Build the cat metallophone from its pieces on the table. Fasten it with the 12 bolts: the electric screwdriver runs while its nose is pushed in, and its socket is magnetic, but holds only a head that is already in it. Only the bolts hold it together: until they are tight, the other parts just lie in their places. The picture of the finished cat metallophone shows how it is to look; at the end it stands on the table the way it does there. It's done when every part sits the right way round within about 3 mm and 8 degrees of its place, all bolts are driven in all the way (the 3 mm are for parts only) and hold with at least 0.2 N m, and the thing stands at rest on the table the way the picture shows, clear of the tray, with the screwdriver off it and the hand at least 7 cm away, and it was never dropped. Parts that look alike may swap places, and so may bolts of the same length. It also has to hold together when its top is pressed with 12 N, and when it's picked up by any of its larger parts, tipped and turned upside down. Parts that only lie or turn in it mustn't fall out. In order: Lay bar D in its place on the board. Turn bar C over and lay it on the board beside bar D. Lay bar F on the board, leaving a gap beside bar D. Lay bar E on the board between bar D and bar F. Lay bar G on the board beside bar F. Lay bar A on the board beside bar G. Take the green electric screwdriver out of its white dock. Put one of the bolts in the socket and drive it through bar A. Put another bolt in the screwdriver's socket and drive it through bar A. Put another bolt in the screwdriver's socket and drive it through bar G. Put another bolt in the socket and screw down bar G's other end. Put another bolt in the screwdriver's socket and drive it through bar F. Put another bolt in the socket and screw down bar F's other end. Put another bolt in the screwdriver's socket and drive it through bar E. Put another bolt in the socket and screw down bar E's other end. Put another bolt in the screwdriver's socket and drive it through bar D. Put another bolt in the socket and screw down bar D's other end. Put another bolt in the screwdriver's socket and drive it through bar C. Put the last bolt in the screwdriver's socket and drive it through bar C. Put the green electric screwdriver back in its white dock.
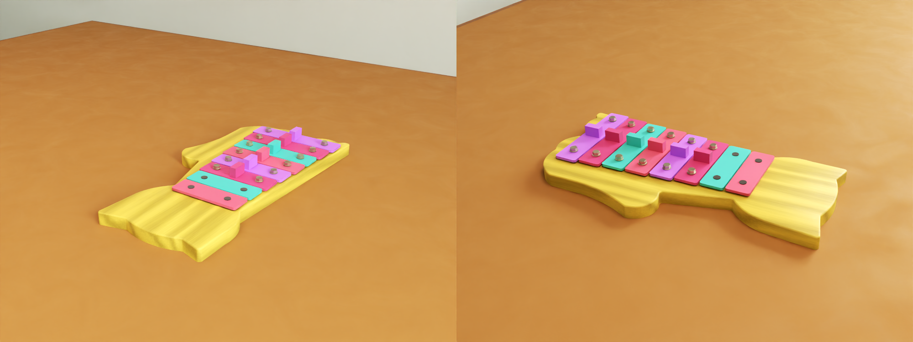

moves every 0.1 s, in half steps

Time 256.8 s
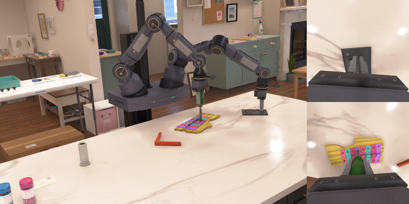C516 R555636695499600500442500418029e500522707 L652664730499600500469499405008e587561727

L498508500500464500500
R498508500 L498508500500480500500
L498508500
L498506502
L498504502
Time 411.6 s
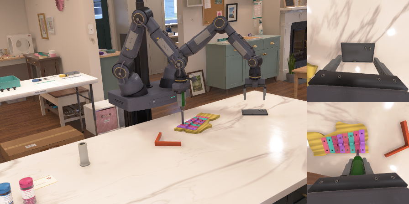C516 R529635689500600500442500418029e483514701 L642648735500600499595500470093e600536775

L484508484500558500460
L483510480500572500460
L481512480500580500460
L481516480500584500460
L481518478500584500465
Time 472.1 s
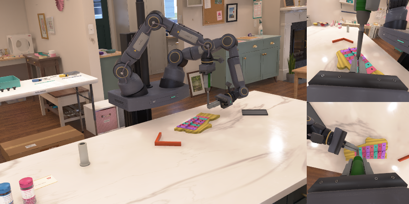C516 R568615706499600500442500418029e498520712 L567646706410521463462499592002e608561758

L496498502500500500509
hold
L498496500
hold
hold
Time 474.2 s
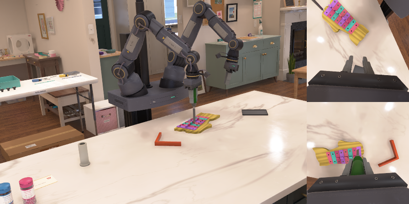C516 R543627671500600501442500418029e486519693 L600617728480598498501502600030e570511776

R496512496 L549452537499538464500
L535466529499532476500
L524476519498522486500
L512488508500510494500
hold
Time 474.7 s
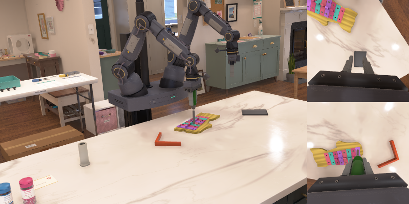C516 R542629670500600500442500418029e486520692 L609609734500600499526501597030e565508785

hold
L498498500500500500500
hold
L496498502
hold
hold
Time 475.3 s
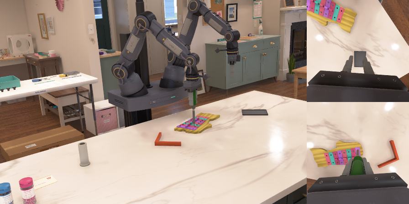C516 R542629670500600500442500418029e486520693 L609609735500600499526501596030e565508785

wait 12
R496502502
R494506504
R494508504
R494508504
R494510506
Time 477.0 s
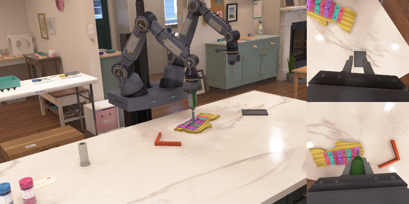C516 R542631671500600500442500418029e487520692 L609609735500600499526501596030e565508785

R494508506
R496504504
R498504502
R498506500
R498506500
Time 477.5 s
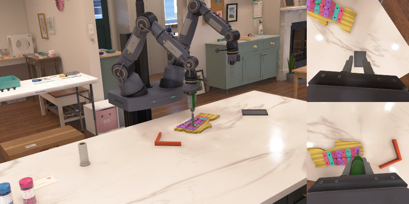C516 R541634672500600500442500418029e488521692 L609609735500600499526501596030e565508785

R498506500
R496506502
R496504500
R498498500
hold
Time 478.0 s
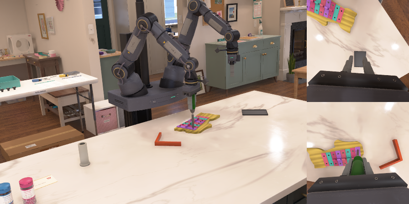C516 R541635672500600500442500418029e488521692 L609609735500600499526501596030e565508785

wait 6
R498500502
R498504500
R498508500
R498510500
R498508500
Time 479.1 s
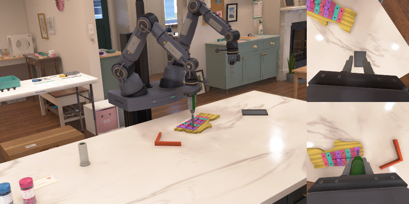C516 R541636672499600500442500418029e489522691 L609609735500600499526501596030e565508785

R498508500
hold
hold
hold
hold
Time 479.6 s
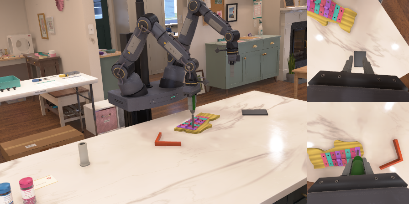C516 R541636672499600501442500418029e489522691 L609609735500600499526501596030e565508785

hold
hold
hold
hold
hold
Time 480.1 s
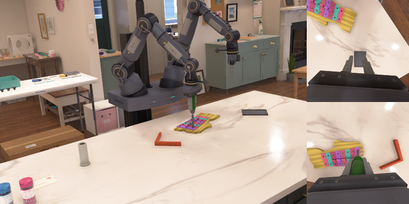C516 R541636672499600501442500418029e489522691 L609609735500600499526501596030e565508785

hold
hold
R498506500
R498508500
R498508500
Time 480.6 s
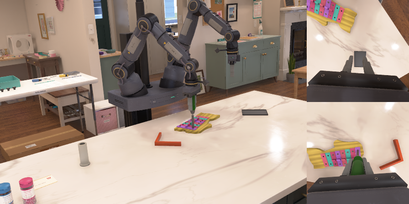C516 R541636672499600501442500418029e489522691 L609609735500600499526501596030e565508785

R498508500
R498508500
hold
R498508500
hold
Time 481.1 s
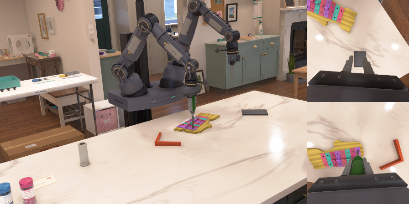C516 R541637672499600501442500418029e489523691 L609609735500600499526501596030e565508785

hold
hold
hold
hold
hold
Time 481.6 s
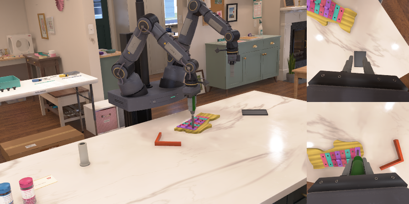C516 R541637672499600501442500418029e490523691 L609609735500600499526501596030e565508785

hold
hold
hold
R498506500
hold
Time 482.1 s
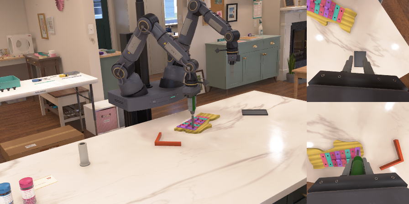C516 R541637672499600501442500418029e490523691 L609609735500600499526501596030e565508785

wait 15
R498502500
R498494502
R498486502
R498480502
R498472502
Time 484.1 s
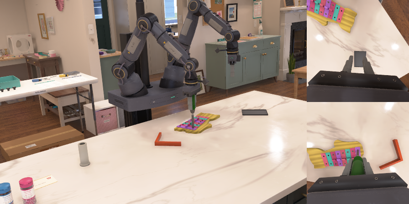C516 R541635672500600500442500418029e488521692 L609609734500600499526501597030e565508785

R498476502
R494478498
R486472494
R470468485
R453466475
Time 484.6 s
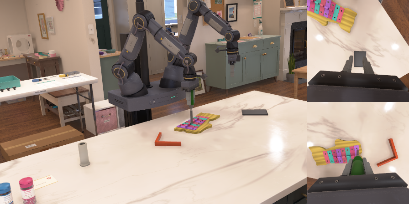C516 R538628670500600500442500418029e483518693 L609609735500600499526501596030e565508785

R437470464
R423476458
R415480454
R413480450
R413482450
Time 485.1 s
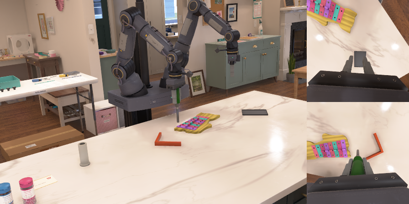C516 R518621658500600501442500418029e466513691 L609609735500600499526501596030e565508785

R411484448
R413486450
R415486454
R415486454
R417486450
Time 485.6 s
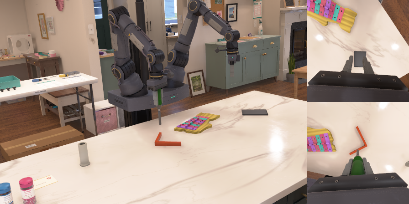C516 R495618645500600501442501418029e452511690 L609609735500600499526501596030e565508785

R415488448
R415488452
R415486454
R415484454
R415484452
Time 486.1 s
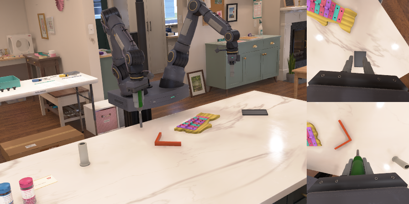C516 R471615631500600501442501418029e443512689 L609609734500600499526501596030e565508785

R413484450
R415488450
R413490448
R413490450
R415490454
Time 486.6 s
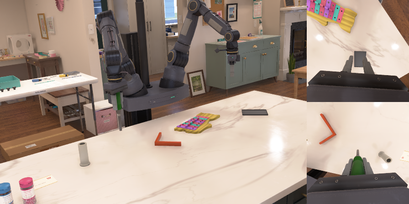C516 R448612616500600501442501418029e438515684 L609609734500600499526501596030e565508785

R413488454
R409488452
R411490452
R411492450
R419494452
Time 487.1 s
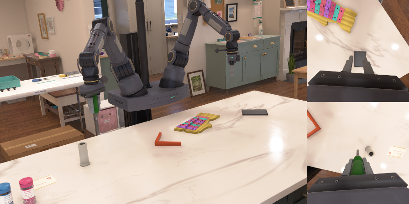C516 R424610602501600501442501418029e433523675 L609609734500600499526501596030e565508785

R427498458
R443502469
R457504479
R472506487
R486506496
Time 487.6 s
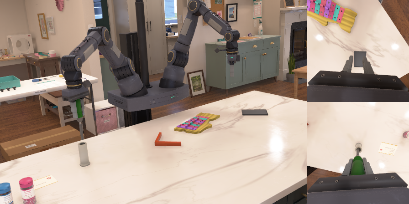C516 R409611594501600501442501418029e428533667 L608609734500600499526501596030e565508785

R496504500
hold
hold
hold
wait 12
R500500502
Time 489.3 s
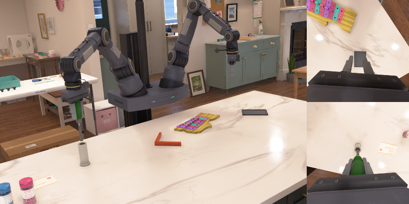C516 R409612594500600501442501418029e428533667 L609609734500600499526501596030e565508785

R500506502
R500518504
R502528504
R502538502
R502548504
